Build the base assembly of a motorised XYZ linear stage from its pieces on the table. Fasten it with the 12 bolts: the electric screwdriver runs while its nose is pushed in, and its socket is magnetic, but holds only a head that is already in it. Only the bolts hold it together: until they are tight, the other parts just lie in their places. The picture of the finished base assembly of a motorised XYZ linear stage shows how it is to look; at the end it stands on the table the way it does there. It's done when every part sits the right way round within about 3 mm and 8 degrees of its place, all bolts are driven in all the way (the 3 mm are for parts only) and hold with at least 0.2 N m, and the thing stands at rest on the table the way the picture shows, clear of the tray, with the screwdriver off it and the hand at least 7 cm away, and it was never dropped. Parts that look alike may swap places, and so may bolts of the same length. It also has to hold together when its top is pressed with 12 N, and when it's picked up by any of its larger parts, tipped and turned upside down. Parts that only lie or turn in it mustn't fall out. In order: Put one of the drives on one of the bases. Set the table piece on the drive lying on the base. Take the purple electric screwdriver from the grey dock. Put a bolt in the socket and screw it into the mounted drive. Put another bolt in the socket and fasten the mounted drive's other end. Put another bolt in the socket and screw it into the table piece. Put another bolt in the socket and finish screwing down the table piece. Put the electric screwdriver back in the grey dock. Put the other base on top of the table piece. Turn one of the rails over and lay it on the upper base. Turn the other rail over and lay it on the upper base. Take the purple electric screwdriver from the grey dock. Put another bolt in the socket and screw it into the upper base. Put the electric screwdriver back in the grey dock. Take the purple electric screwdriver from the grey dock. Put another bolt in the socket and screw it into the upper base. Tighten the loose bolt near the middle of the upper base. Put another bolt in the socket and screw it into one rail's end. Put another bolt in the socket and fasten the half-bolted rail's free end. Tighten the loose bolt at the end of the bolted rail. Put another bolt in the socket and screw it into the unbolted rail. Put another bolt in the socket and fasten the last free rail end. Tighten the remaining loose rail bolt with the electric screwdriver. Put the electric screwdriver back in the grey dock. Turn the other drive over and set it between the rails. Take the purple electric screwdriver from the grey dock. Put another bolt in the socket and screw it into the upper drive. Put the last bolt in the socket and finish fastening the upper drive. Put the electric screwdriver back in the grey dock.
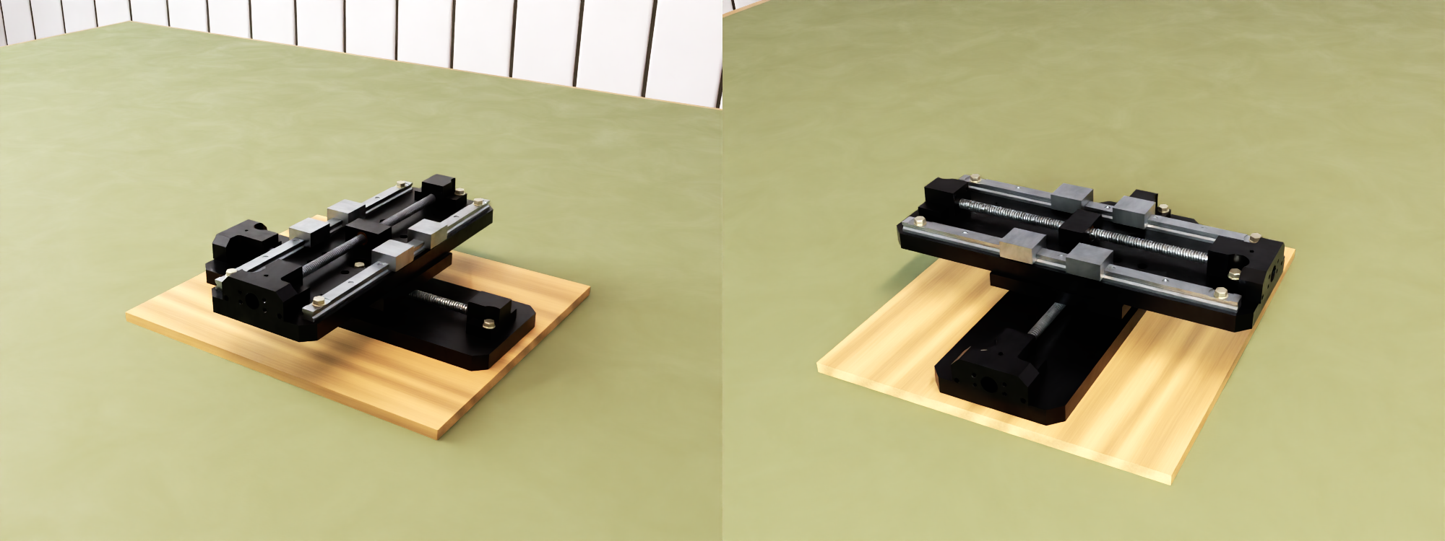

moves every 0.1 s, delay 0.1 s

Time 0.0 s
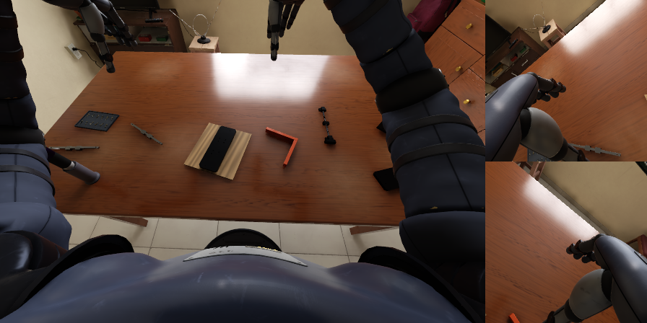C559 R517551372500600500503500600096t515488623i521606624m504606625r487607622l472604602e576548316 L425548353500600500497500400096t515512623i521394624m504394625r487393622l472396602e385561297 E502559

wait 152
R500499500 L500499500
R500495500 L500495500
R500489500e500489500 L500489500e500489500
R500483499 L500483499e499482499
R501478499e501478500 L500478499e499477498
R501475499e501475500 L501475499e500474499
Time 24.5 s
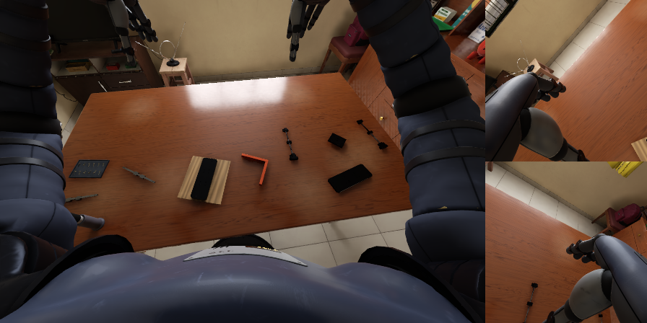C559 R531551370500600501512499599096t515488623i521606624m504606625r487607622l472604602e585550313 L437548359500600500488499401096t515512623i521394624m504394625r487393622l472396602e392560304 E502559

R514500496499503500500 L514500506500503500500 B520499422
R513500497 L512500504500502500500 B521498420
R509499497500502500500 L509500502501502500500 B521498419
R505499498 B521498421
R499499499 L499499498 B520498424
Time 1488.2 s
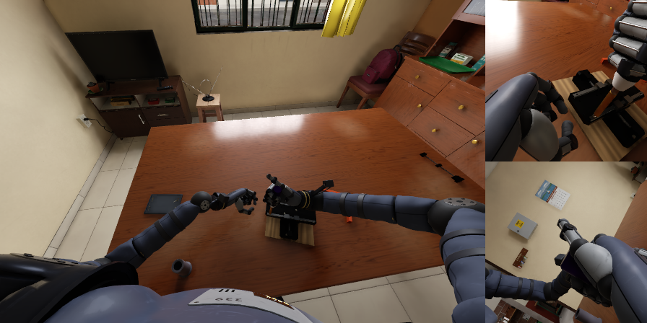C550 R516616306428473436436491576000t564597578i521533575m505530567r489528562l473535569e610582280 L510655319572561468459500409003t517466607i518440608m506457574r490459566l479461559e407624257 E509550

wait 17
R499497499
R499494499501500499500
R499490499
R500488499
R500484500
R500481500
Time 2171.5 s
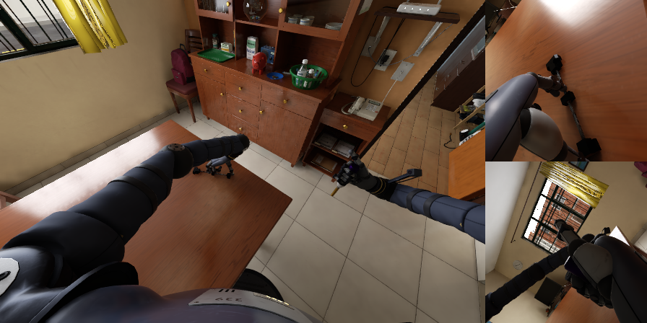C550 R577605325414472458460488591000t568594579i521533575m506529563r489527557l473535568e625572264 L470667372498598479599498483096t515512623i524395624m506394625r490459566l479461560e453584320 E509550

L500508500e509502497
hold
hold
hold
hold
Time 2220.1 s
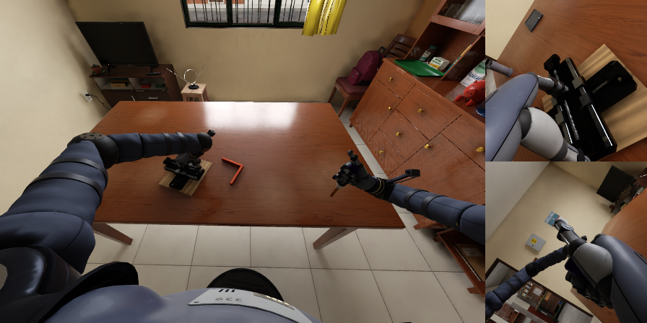C550 R577606325414472457459488590000t568594579i521533574m506528562r489526556l473535564e624573265 L434655370496599490594501466096t515509624i524398625m506398626r490457556l479459551e408571316 E509550

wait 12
Lm501517500
Li500517503
hold
hold
hold
Lm499517500
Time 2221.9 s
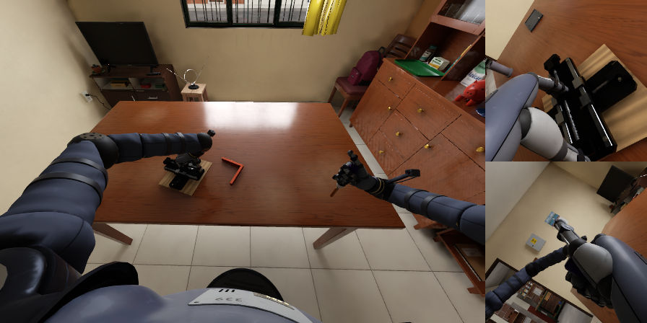C550 R577606325414472457459488590000t568594579i521533574m506528562r489526556l473535564e624573265 L434655370496599490594501466095t515509624i524398625m506398626r490457556l479459551e408571316 E509550

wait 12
L500503500
L500506500
L499507500i498517503
L499506500
L499504500
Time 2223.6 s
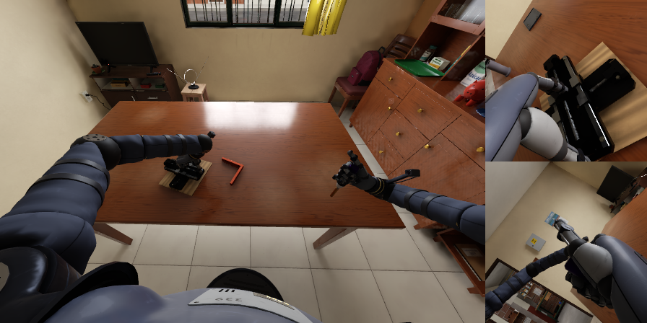C550 R577606325414472457459488590000t568594579i521533574m506528562r489526556l473535564e624573265 L434657370496599490594501466095t515509624i523398625m506399626r490457556l479459551e409572316 E509550

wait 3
Lm501517500
hold
L500501500i500517503
L500503500
L500504499
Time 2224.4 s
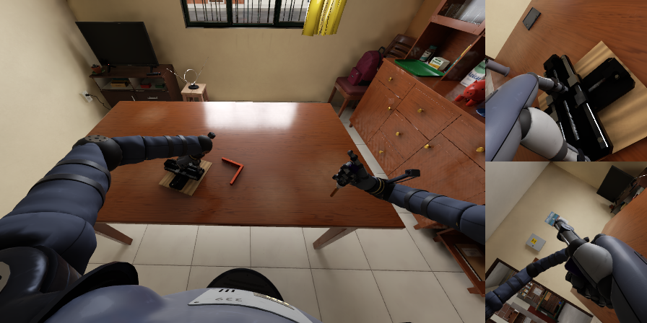C550 R577606325414472457459488590000t568594579i521533574m506528562r489526556l473535564e624573265 L434658371496599490594501466095t515509624i524398625m506399626r490457556l479459551e409573316 E509550

L500504499
L500504499
L499504499
Ri500500496 L499504499t501470503i499517503m499517500
Rr500502496 L498504500
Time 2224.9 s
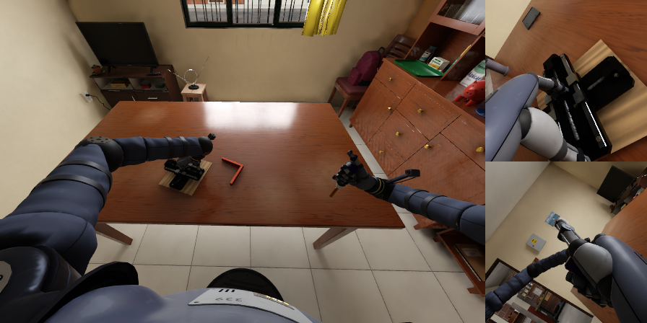C550 R577606325414472457459488590000t567595579i521533572m506529561r489527554l473535565e624573265 L434659371495599491594501466092t514507624i524400626m506400626r490457556l479458551e410574316 E509550

L498503501t502470503
Ri500500496 L499503501m500516500
R499499501 L500503501i499515502m500515500
L501504501
L502503500500500500500
L502503499
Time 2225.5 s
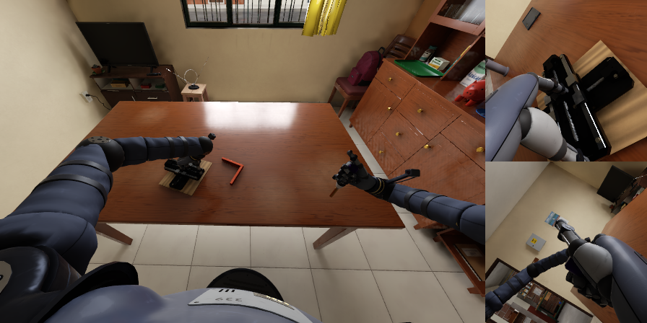C550 R577606325414472457459488590000t567595579i521533572m506529561r489527554l473534565e624573266 L434659371495599491594501466092t513508624i523401626m505401627r490457556l479458551e410574317 E509550

L501503498
L500503498t504470503i500516503
Lm500517500
L500503499
L500503500
hold
Lm500516500
hold
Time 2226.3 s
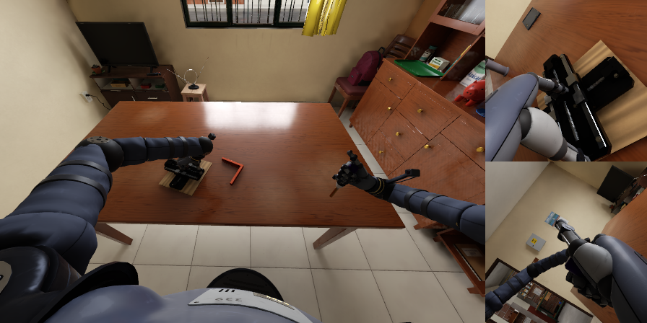C550 R577606325414472457459488590000t567595579i521533572m506529561r489527554l473534565e624573266 L434659371495599491594501466092t514507624i523400626m506400627r490457556l479458551e410574316 E509550

hold
Le494551476
hold
Ri500499491m500503493 Li499519503m501519500
Rt492503502 L497506499t501467501i499516503m501516499
Rt493503501 Lt500468500i500510501
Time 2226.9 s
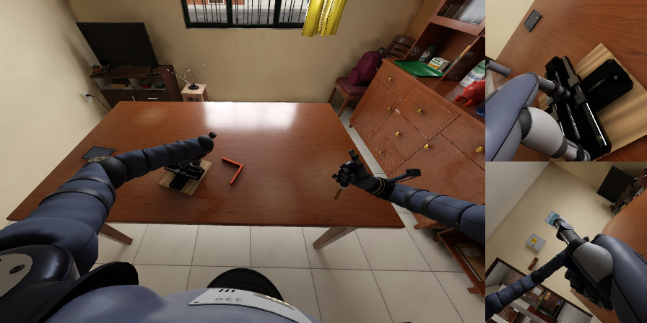C550 R577606325414472457459488590000t568595579i521534575m506529563r489525555l473536567e624573266 L434657372494600492594503466082t516502626i523407628m506403627r490457556l478459551e408586311 E509550

Rt495502501 Lt501468500
Rt498500501
hold
Li500511501
hold
hold
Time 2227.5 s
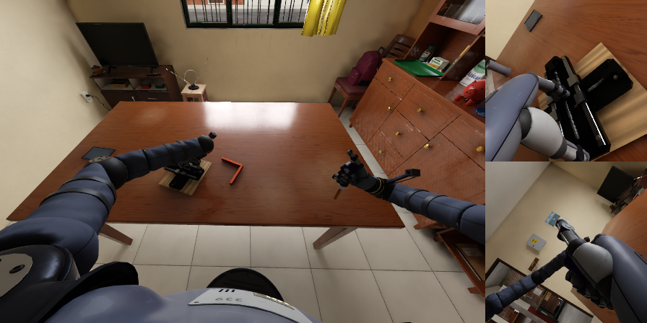C550 R576606325414472457459488590000t566595578i521533574m506529562r489525555l473535566e624573266 L434657372494599492594503466082t515501626i523406627m505402626r490457556l479458551e408586311 E509550

hold
hold
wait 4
Lt502468499m501514499
Rt492503503r499505491 Li499512501
Rt489505503 L495511498498500499500i499513500m500512499
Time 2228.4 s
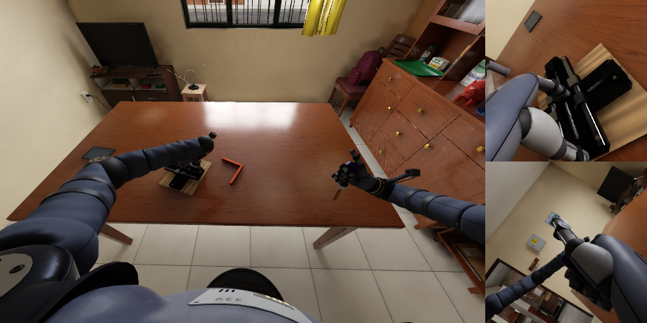C550 R576606325414472457459488590000t573592577i522534581m506527568r489522562l472537571e624573266 L434657372494600492594503466081t515501625i523406627m506405626r490457556l478459551e408586311 E509550

Lt501472497i499513499m500505499l500499500
Rt492503502 Lt501475498i500512500m500501500
Lt501481499i500509500m500497501
Lt501488500i500505501m500493501
Lt501492500i500503500m500492500l501500500
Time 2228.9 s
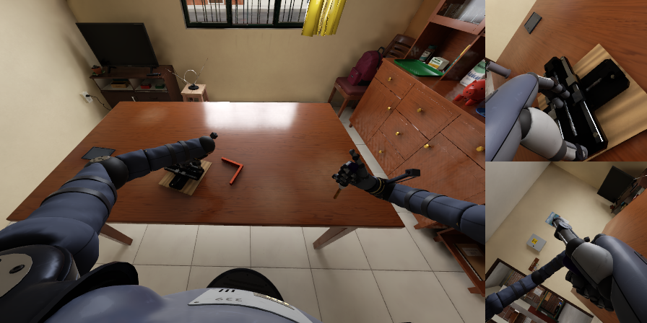C550 R576606325414472457459488590000t572593577i521533574m506528563r489523557l473535569e623573266 L435657372494600493594504465069t515496626i523407626m506417625r490457556l478458551e408586311 E509550

Lt500495500i500501500m500493500
Lt500497500i500499500m500495500
Lt500498500i500498500m500494500r500500502l501501501
Lt500499500i500497500m500493500r500501503l501502503
Lt500499500r500501504l501502503
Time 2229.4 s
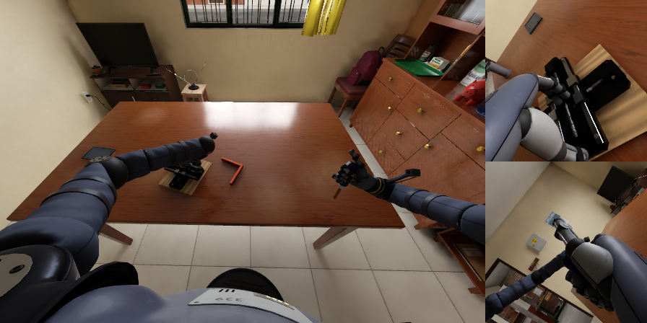C550 R576606325414472457459488590000t571593577i521533573m506528563r489523557l473535569e623573266 L435657372493600493594504465075t515500625i523409626m506411625r490457557l478458551e408586311 E509550

Lt500499500i501496500m500492501r500501504l500501503
Lt501500500r500501503l500501503
Lr500501503
Ll500500502
Lt500497500i500499499m500495500r500500502l500500502
hold
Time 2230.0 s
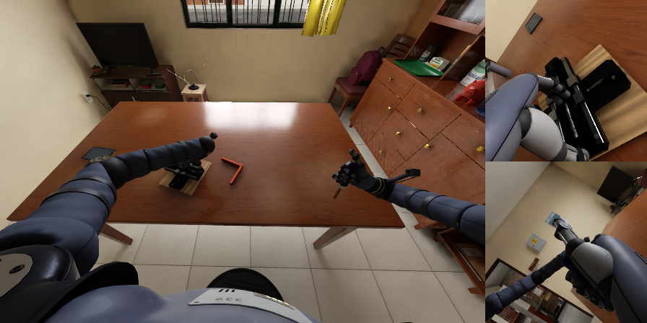C550 R576606325414472457459488590000t571593577i521533573m506528563r489523557l473535569e623573266 L435657372493599493594504465076t515501624i524408626m506411625r490459563l479460557e408586311 E509550

hold
Lr500501501
hold
hold
Ll500500501
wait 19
Lt500497500
Lt500500501i500496501m500492501r500500501
Lt500506500i500495501m500487501
Lt500508500i500489500m500484501r500500501l500500501
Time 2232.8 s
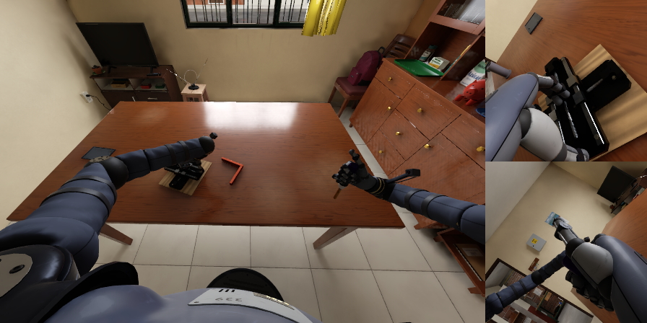C550 R576606325414472457459488590000t571593577i521533573m506528563r489523557l473535569e624573266 L434657372493599493594504465076t515501624i524408625m506412624r490460565l478461559e408586311 E509550

Lt500508499i500490500m500483501
Li500493499m500481500
L493511499i500495499m499477500
Lm499474499
Li500496498m499471498
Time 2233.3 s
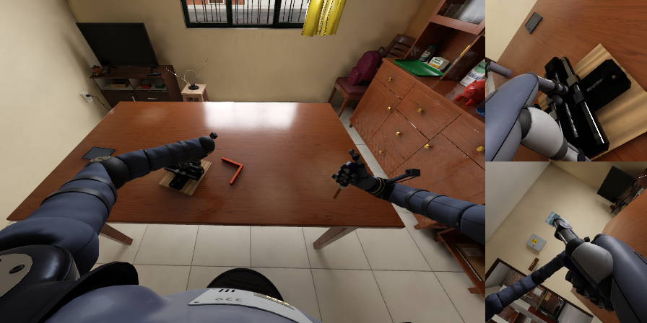C550 R576606325414472457459488590000t571593577i521533573m506528563r489523557l473535569e624573266 L435657372493599492594504465091t515510624i524397625m507411624r490460566l478461560e408586311 E509550

Li500500501m499469498
Li500502501m499467497
Lm499465496
Lm499465495
Lm499464493
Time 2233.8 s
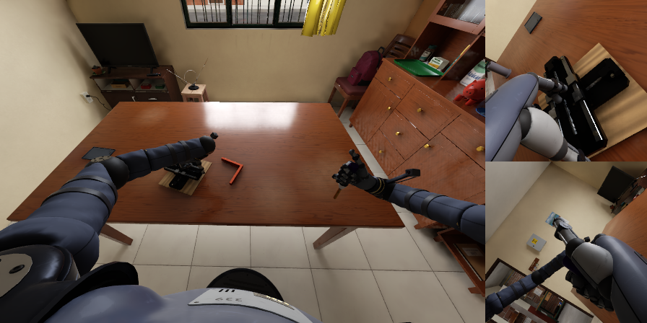C550 R576606325414472457459488590000t571593577i521533573m506528563r489523557l473535569e623573266 L435657372493599492594504465094t515510624i524396625m506407625r490460566l478461560e408586312 E509550

Lm499464492
Lm499463492
Lm499462491
hold
Lm500461490
Lm500461489
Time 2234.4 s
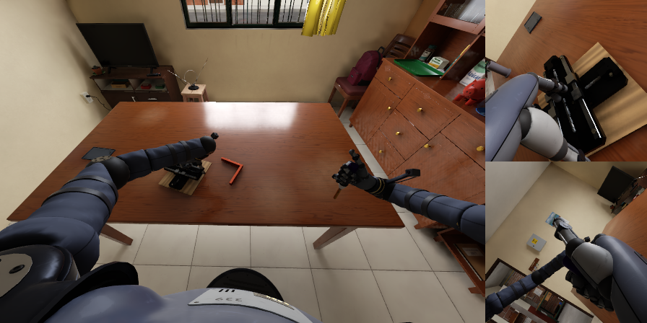C550 R576606325414472457459488590000t571593577i521533573m506528563r489523557l473535569e623573266 L436657372493599492594503465095t515510624i524396625m506405625r490460566l478461560e408586312 E509550

Lm500460489
Lm500460488
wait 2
Ri500500492 Lt500502499i500498499m500511505
Lm500525511
R503500498 L502500499m500524509
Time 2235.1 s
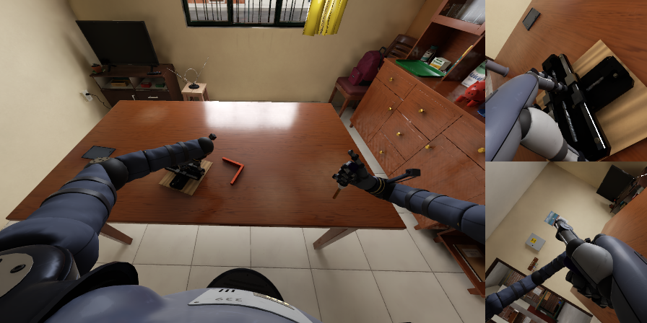C550 R577605325414472457459488590000t568594578i521533572m506530561r489526553l473535566e625573265 L434660371495599491594502466096t515513623i524396625m506368616r490460566l478461560e409586310 E509550

Rt495502502 Lm500513504
L500500500
L500494501m501503501
L501486502i500497499
R500500500 L501479501
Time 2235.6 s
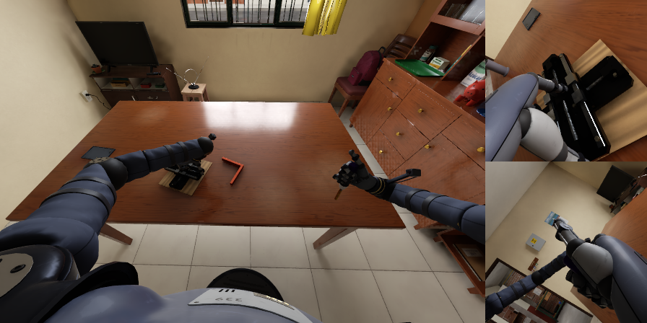C550 R577605325414472457459488590000t572592578i522534578m506528565r489523559l473537571e625573265 L434659371495599490594502466096t515512623i524396625m506393625r490460566l478461560e409586310 E509550

R500500500 L500477500
L498482500
L499489500
L500495500
hold
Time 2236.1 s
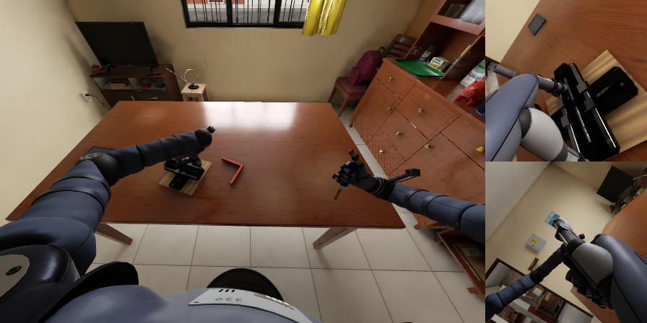C550 R577606325414472457459488590000t570593579i522534573m506530561r489525554l473535566e624573265 L434649371495599491594502466096t515512623i524394624m507394625r490460566l478461560e406583311 E509550

hold
hold
hold
hold
hold
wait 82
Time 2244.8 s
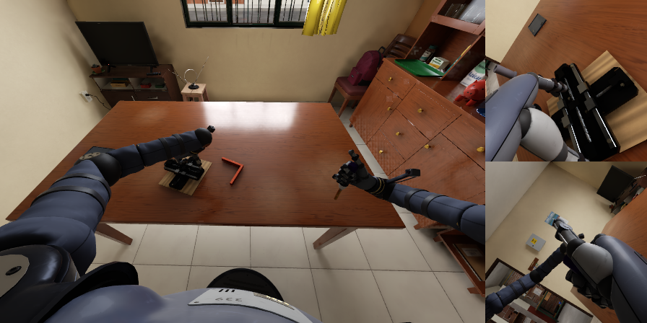C550 R577606325414472457459488590000t570593579i522534573m506530561r489525554l473535566e624573265 L434649371495599491594502466096t515512623i524394624m507394625r490460566l478461560e406582311 E509550

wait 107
R499499500 L498499499 B500500504
R496499502500499500500 L494499498500499500500 B500500510
R492499506500498500500 L489500495500498500500 B500500518
R488499508500497499500 L485501494500497499500 B500500524
R486499508500497499500 L483501493500497499500 B500500531
R487499508501497499500 L483500493500497500500 B500500537
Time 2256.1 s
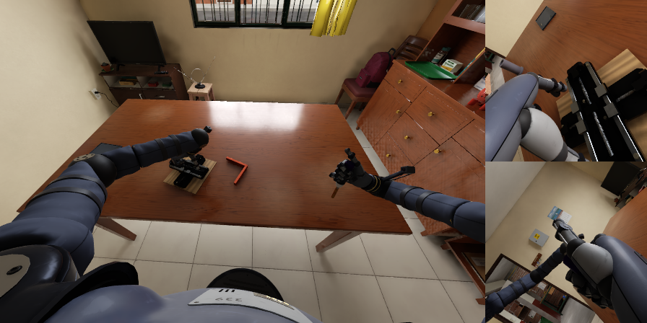C550 R574606327415472455457488589000t570593579i522534573m506530561r489525554l473535566e622574268 L430649370495599490595501468096t515512623i524394624m507394625r490460566l478461560e402582309 E509550

R488499508501497500500 L484499492500497500500 B500500543
R489499508500497500500 L485499492500497500500e489495495 B500500548
R488500507500497500500 L486500493500497500500 B500500554
R488499506500498499500 L486500494500497500500 B500500559
R489499506500498499500 L486500493 B500500564
